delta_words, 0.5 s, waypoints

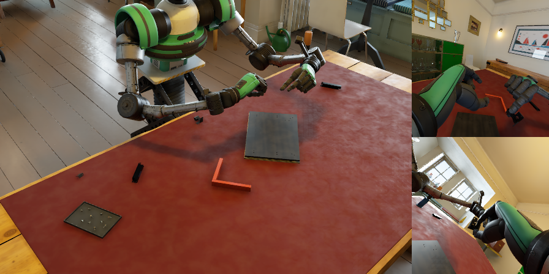R 206 745 1357, 75 53 40, 37 -84 41, 7, tips 17 31 125, 16 61 126, 7 45 64, -10 42 57, -21 41 52. L 285 719 1318, -77 47 -43, -23 43 87, 26, tips 15 -18 124, 15 -75 126, 6 -43 74, -10 -40 66, -21 -39 60. Base. Camera 1720, 0 58 82, 100 0 0

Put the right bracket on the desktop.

R left 15 up 3 near 90 tipnear 5 ccw 8 tipright 20 close 7t501509498i501491497m500500500r500500500l501499501 L left 39 down 22 near 40 tipnear 12 cw 9 tipleft 10 open 1t500500500i500500500m500500500r500500500l500500500 B500500500
